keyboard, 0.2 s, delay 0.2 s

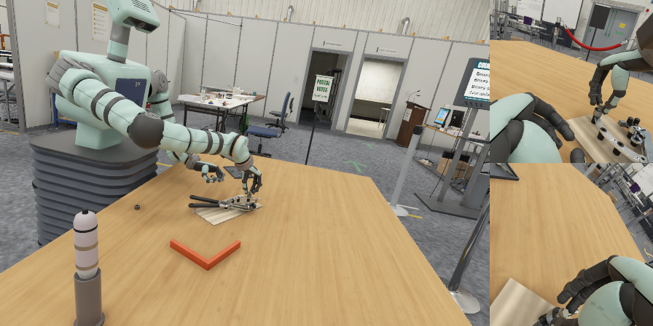R 73 399 935, 0 100 -1, 83 1 56, 14, tips 13 26 104, 20 53 106, 5 53 106. L -49 396 961, 47 50 -72, -84 0 -55, 5, tips 15 -27 90, 15 -52 91, 5 -37 62. Base. Camera 449, 4 30 95, 99 -14 0

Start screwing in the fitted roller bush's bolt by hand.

R> w1 q13 x1 L> x1
